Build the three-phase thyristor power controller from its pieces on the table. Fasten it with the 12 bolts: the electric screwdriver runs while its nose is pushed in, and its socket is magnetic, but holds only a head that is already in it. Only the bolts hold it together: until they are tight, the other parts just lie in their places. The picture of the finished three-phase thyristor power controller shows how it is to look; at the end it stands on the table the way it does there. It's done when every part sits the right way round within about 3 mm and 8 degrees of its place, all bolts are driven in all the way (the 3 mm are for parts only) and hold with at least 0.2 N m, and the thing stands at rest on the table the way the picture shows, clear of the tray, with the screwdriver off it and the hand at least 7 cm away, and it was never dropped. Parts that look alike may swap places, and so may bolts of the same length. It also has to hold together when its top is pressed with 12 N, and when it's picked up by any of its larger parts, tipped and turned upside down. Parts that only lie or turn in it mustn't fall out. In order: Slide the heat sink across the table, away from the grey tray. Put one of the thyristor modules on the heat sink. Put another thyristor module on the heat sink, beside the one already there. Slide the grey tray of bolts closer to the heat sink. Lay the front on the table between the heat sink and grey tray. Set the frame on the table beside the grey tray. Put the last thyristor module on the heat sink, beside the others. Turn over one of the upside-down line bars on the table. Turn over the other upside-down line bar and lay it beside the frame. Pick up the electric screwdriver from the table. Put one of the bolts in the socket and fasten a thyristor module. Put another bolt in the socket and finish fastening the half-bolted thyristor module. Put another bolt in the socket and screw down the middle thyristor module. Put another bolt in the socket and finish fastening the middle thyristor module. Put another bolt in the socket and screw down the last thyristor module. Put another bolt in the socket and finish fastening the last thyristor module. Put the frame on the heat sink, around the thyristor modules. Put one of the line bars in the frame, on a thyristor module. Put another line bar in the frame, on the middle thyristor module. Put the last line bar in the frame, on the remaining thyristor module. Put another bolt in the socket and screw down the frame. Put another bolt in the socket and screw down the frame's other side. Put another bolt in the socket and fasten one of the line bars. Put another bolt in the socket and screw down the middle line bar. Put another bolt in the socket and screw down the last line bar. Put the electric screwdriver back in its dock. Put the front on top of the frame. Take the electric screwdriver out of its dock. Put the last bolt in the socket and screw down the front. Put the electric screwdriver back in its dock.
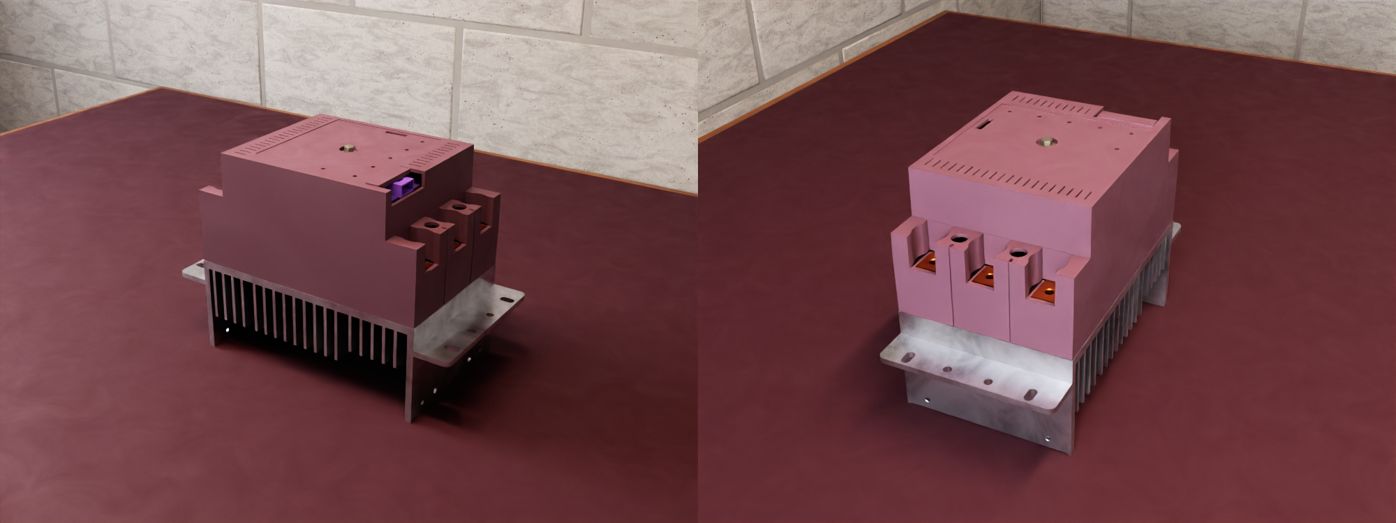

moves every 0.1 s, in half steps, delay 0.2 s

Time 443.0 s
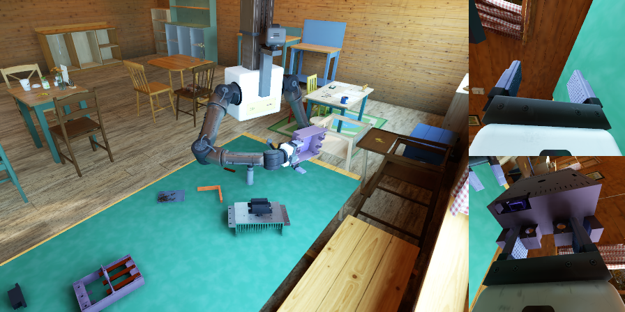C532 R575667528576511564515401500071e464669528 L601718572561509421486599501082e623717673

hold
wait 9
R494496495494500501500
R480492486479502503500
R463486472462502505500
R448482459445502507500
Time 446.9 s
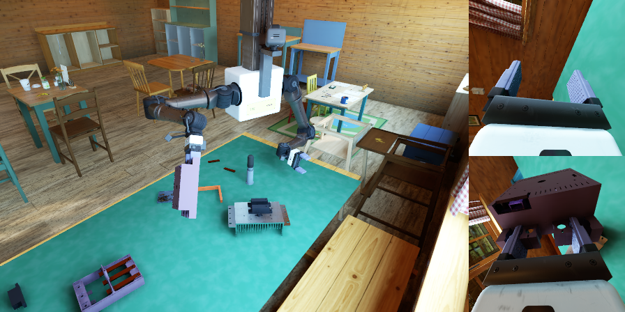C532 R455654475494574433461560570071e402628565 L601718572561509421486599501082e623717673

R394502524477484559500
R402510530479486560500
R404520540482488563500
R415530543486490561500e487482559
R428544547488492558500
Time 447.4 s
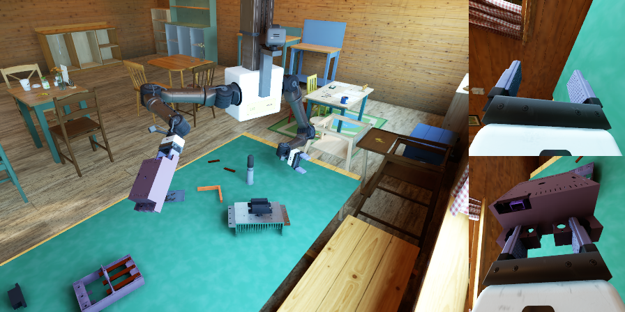C532 R427655480473549417424542549071e394619585 L601718572561509421486599501082e623717673

R443550544491494552500
R458546535492494540500
R475532521495496525500
R488512508495500512500
R496500502
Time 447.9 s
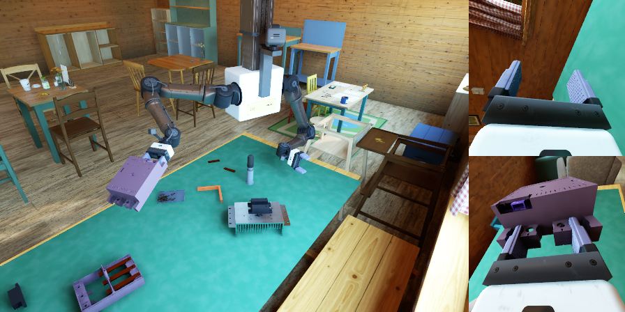C532 R410666491463525411408505540071e392616596 L601718572561509421486599501082e623717673

hold
hold
R500498500496500502500
hold
hold
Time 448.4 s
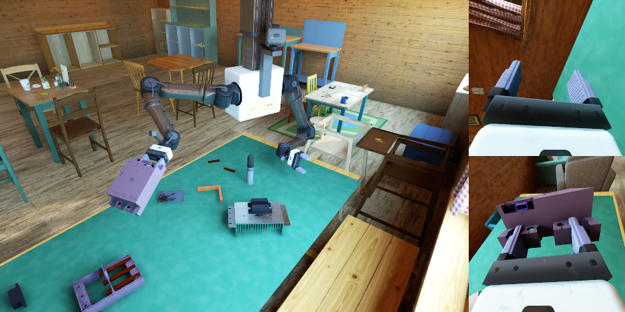C532 R408668492461522410408501540071e392617596 L601718572561509421486599501082e623717673

hold
hold
L509496502501500508500
L526488503503498521500
L546476510503494537500
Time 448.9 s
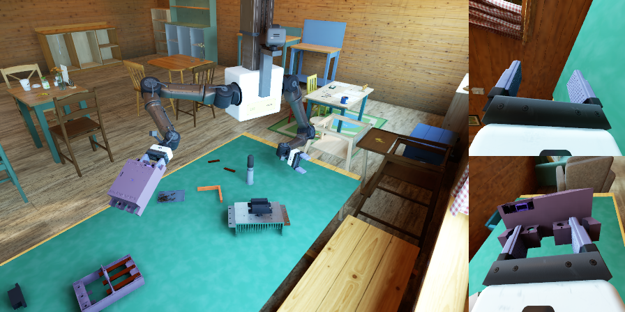C532 R408668492461521410408501540071e392617596 L601718572561509421486599501082e623717673

L563466515505490551500
L570460522508488559500e540476518
L570458525510484560500
L569458526510480560500
L565458531510476560500
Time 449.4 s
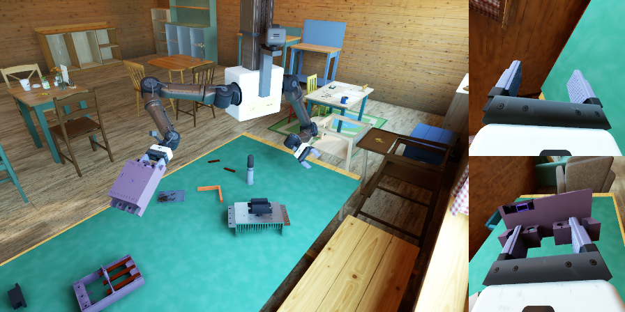C532 R408668492461521410408501540071e392617596 L614712575558534426452588503082e629713677

L564458535511474556500e529480496
L562458538512472554500
L561458540516468552500
L560458544518466551500
L557458547519462549500e529478472
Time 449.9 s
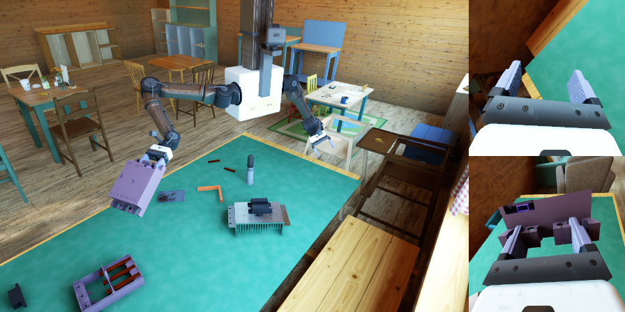C532 R408668492461521410408501540071e392617596 L631700584545568442415552494082e637708677

L557460550521460546500e567444491
L556458552524460543500e610396518
L556454557526456540500e617370540
L554452563528454539500e597368546
R498498499 L546454564529454537500e574378548
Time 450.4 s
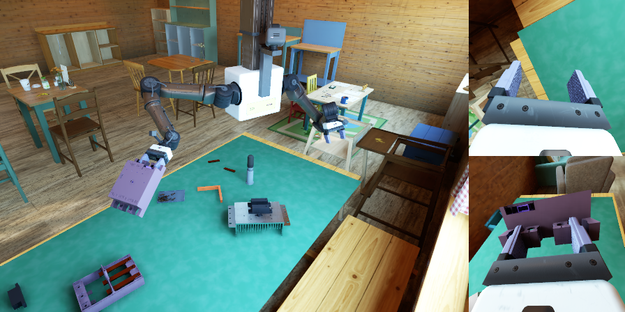C532 R408667492461521410408501540071e392617596 L645690595527590465406517472082e651696675

L538460560528458531500e554396545
L532466550525466523500e535416537
L520478532516478516500
L507490514506490508500e508476512
L500500503502496501500
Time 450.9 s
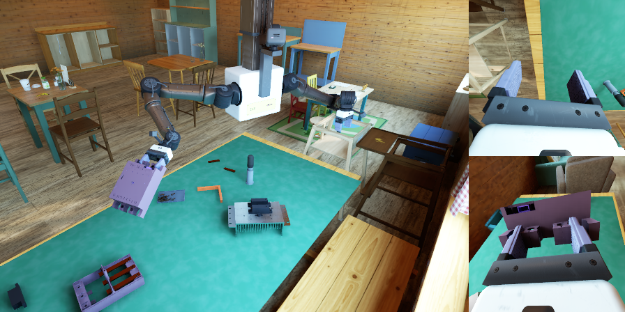C532 R408668492461521410408501540071e392617595 L658678612503600497422500438082e669667686

hold
hold
hold
hold
R500502500 L498506499
R500512500e499516502 L498514499e498514499
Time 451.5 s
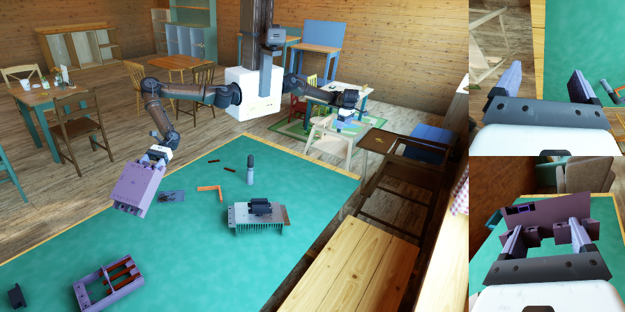C532 R408668492461521410408501540071e392617596 L659677614500600500425500434082e670664688

R498522499e499528502 L500524500e498526499
R498532499e499538502 L500534500e501536498
R500538500e499544502 L500542500e501542498
R500548500e499554502 L500550500e501552498
R500554500e499560502 L500556500e501558498
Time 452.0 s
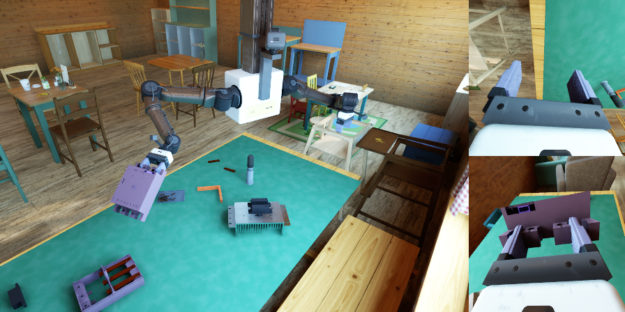C532 R408672492461521410408501540071e392622595 L659682614500600500425500434082e670669688

R501562498e500566500 L498564499e501564498
R500568500e502570501 L498570499e504570498
R498570499e502574501 L500574500e507576498
R498574499e503578503 L500576500e510580498
R501576498e503580503 L500578500e514582496
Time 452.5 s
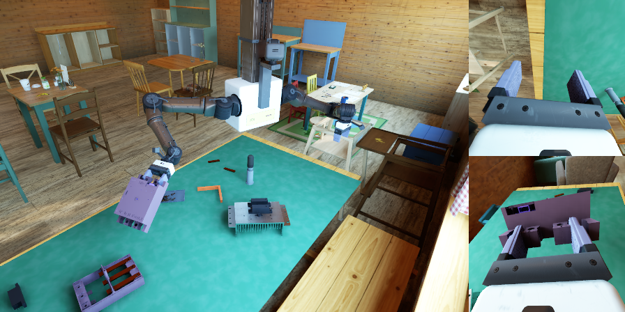C532 R408688492461521410408501540071e391638595 L659697614500600500425500434082e669684688

R500574500e505578504 L500576500e519582495
R500572500e506574505 L500574500e525582495
R500570500e507570504 L500572500e529582493
R500564500e507566504 L500568500e535580492
R498560499e507560504 L500562500e538576492
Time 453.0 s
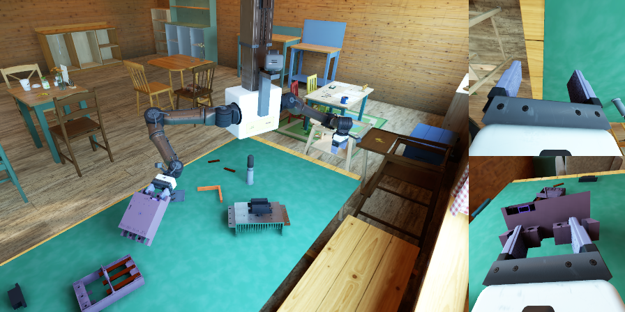C532 R408710492461521410408501540071e391658595 L659719614500600500425500434082e666703689

R498552499e507554504 L499554502e542570490
R501544498e507546504 L499546502e543564492
R501534498e509538505 L500538500e545554490
R500526500e507528504 L502528501e545544490
R498522499e507516504 L502518501e543534492
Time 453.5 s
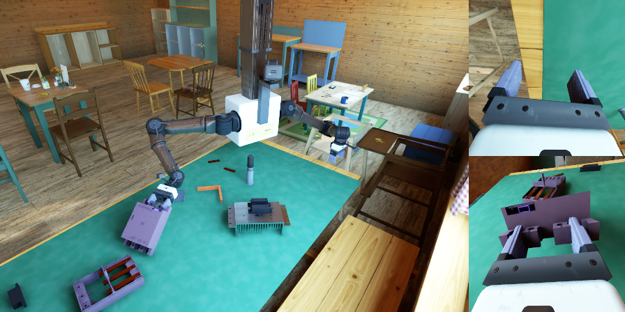C532 R408724492461520410408501540071e391673595 L659734614500600500425500434082e664718689

Re507506504 Le538522492
Le532512493
Re507498504 Le525508495
hold
hold
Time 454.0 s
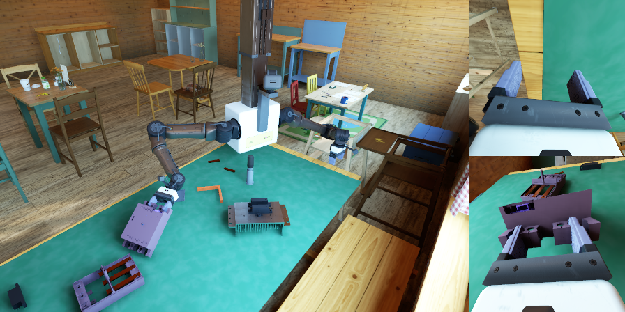C532 R408727492461520410408501540071e391678596 L659737614501600500425500434082e668724688

L498500499
hold
hold
hold
hold
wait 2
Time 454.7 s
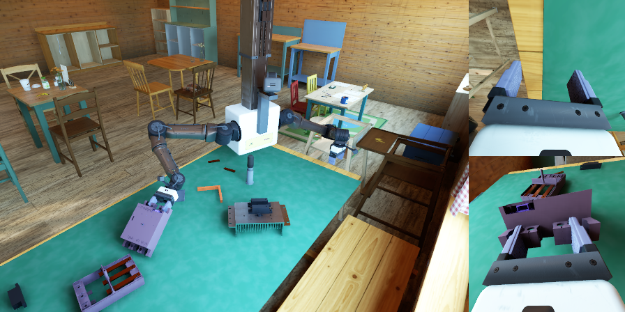C532 R408727492461520410408501540071e391677595 L659737614500600500425500434082e669724688

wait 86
R500496497503500500500
R497490495508500496500
R495484491516500493500
R493480489523500491500
R495476488530500489500
R496472486531500487500
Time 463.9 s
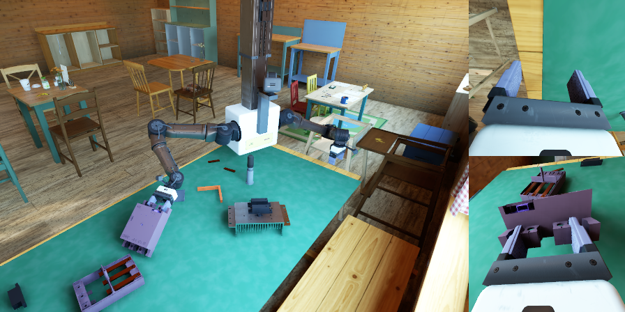C532 R408726491462524411408501540071e392675596 L659737614500600500425500434082e669724688

R496474486531500487500
R496476486531498487500
R494476485531498487500
R491476482531500487500e519460474
R491478480531500487500
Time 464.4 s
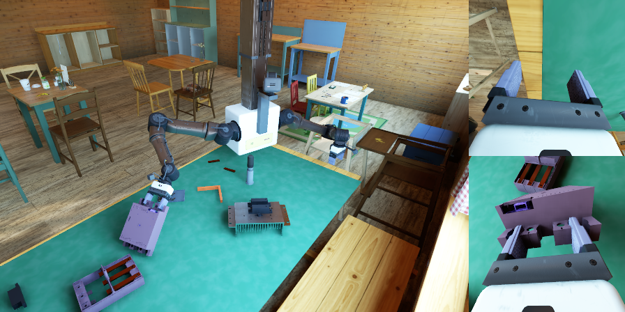C532 R406719487466553422408500540071e394664594 L659737614500600500425500434082e669724688

R491480477531500487500
R489482475531500487500
R487482471531500487500
R487482469531500487500
R487482469531500487500
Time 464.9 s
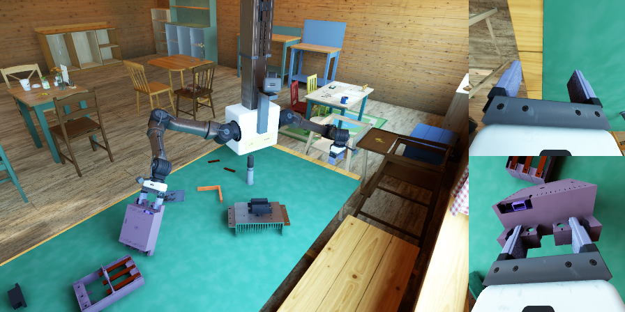C532 R404714481475576441408500540072e399657586 L659737614500600500425500434082e669724688

R489484473527500489500
R492488478523500491500
R494494485515500494500
R498498493507500498500
hold
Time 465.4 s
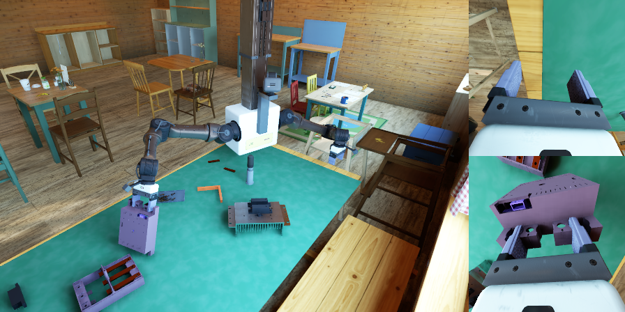C532 R401709474484592463408500540072e402665572 L659737614500600500425500434082e669724688

hold
hold
hold
R500500500500498500507
hold
hold
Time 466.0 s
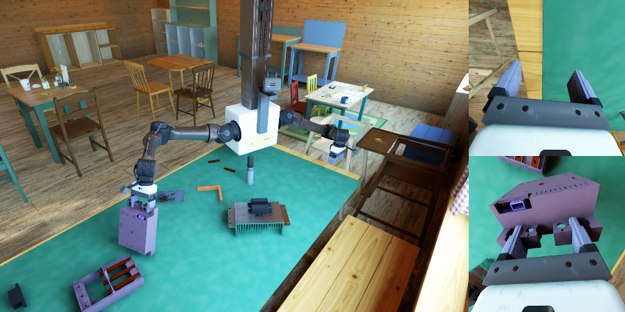C532 R400709473485593466408500540071e402667570 L659737614500600500425500434082e669724688

hold
hold
hold
R500502500501500498500
hold
R501504498
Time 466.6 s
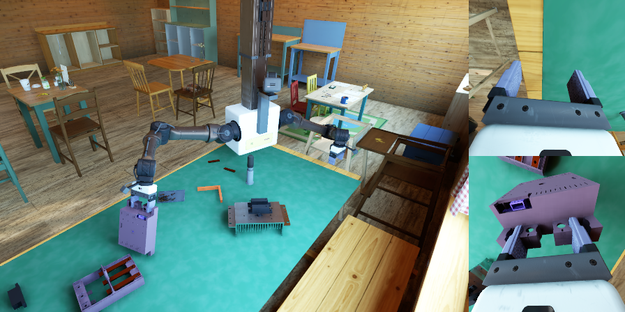C532 R400709473485593466408500540071e402667570 L659737614500600500425500434082e669724688

R500506497
R500508497
R500510497
R501512498
R500514497
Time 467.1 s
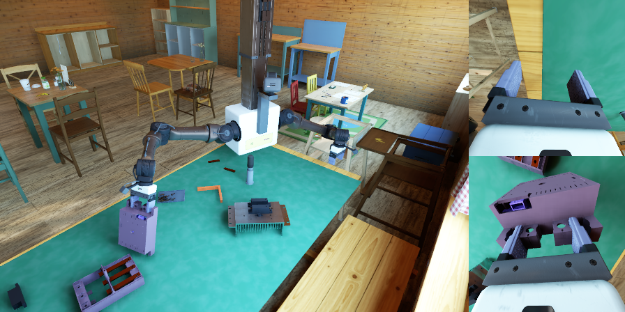C532 R400709473485593466408500540071e402667570 L659737614500600499425500434082e669724688

R500514497
R500516497
hold
R501518498
hold
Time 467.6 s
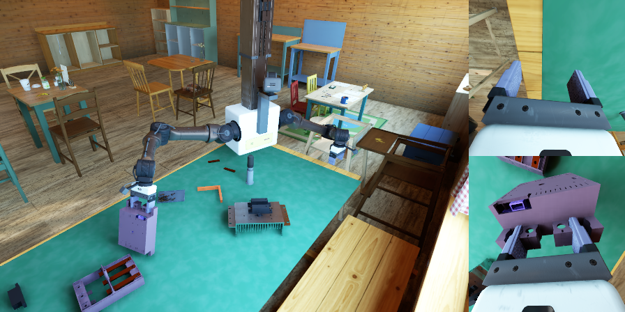C532 R400709472485593466408500540072e402667570 L659737613500600499425500434082e669724688

hold
hold
R501518498
hold
hold
hold
hold
R501518498502500501490
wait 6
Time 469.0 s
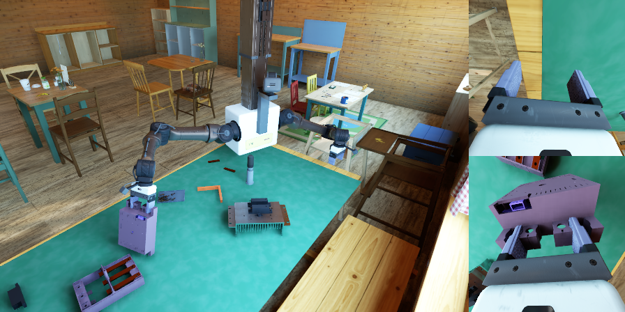C532 R400709472485593465408500540071e402667570 L659737613500600499425500434082e669724688

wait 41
R505518504496500502500
R507518514491500505500
R511518522482500509500
R513518531474498512500
R516522537470498514500
R516526540469500513500
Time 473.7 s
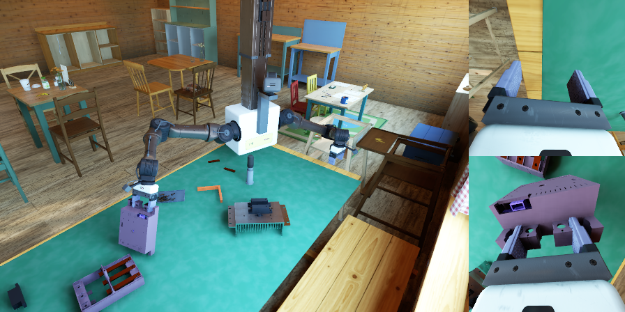C532 R401710475482589459408500540072e401663575 L659737614500600500425500434082e669724688

R515532538470500514500
R513538537470500514500
R513544534470500514500
R511548530471500513500
R511550530471500513500
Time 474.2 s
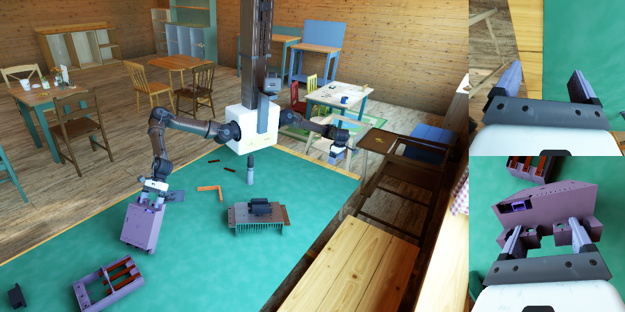C532 R405716485472570435408500539071e399654589 L659737614500600500425500434082e669724688

R514550527471500513500
R514550524471500513500
R510552519471500513500e485560503
R507552516470500514500
R505554512470500514500
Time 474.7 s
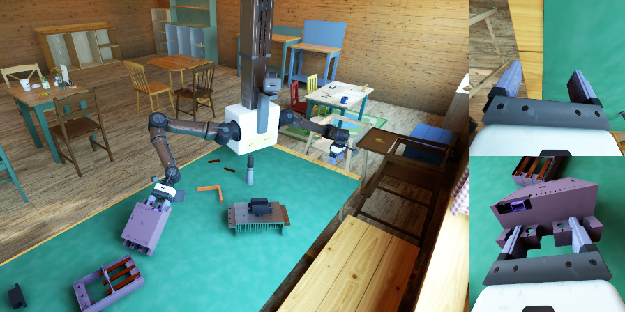C532 R408727492465546418408501539072e394667595 L659737614500600500425500434082e669724688

R505552509473500511500
R505542507480500509500
R502528501488500505500
hold
R500502497
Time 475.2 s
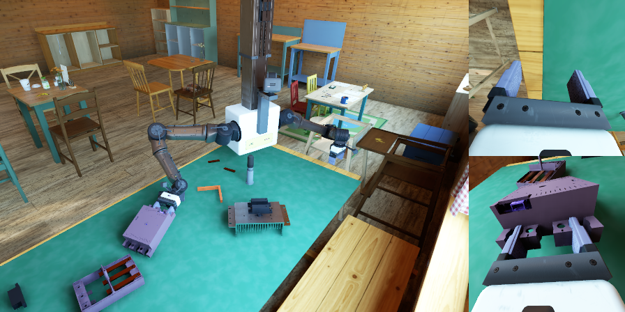C532 R410739496462521410408501539071e392679590 L659737614500600500425500434082e669724688

hold
hold
hold
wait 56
R499502492500500500500
R500504482499500502500
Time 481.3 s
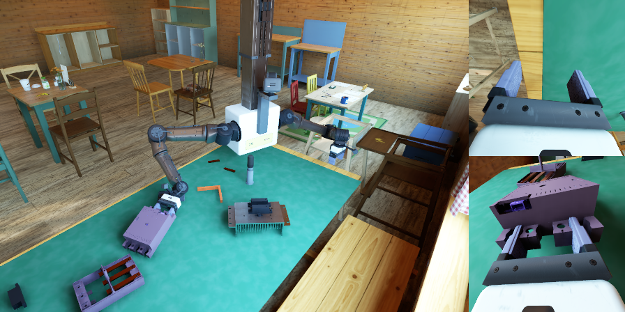C532 R410742496462517409408501539071e393680589 L659737614500600500425500434082e669724688

R500502474497500500500
R500500474
R498498477
R495498481
R495498478
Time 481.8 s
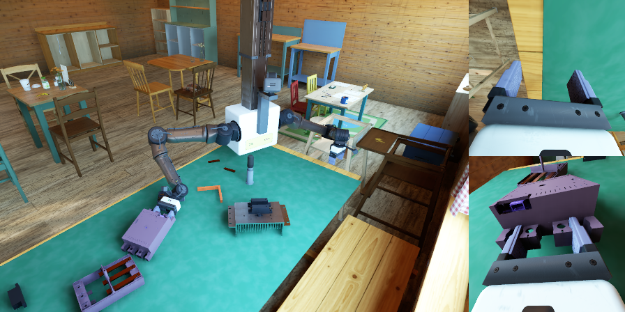C532 R410743491461516409408501539071e393681585 L659737614500600500425500434082e669724688

R496498476
R496498473
R496498473
R496498473497498500500
R499498470
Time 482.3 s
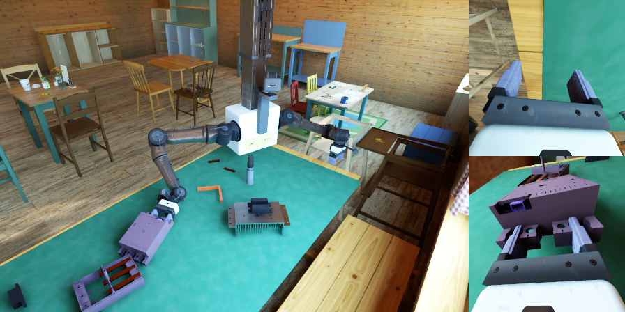C532 R408742486461516409408501540071e394683582 L659737614500600500425500434082e669724688

R497498466
R494496464498496499500
R494496464
R492498465
R494498476499498502500
